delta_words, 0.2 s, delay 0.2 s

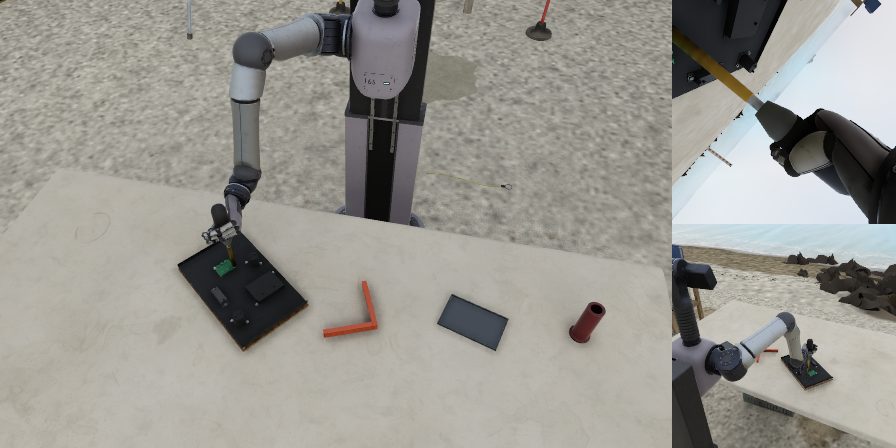R -311 949 777, -78 19 -60, 61 -2 -80, 0, tips 13 34 101, 17 38 104, 4 34 101, -11 39 102. Base. Camera 1125, -1 76 65, 100 1 0

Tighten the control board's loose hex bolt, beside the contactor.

R down 2 tipaway 0t504518492i497474482m500496498 B500500500
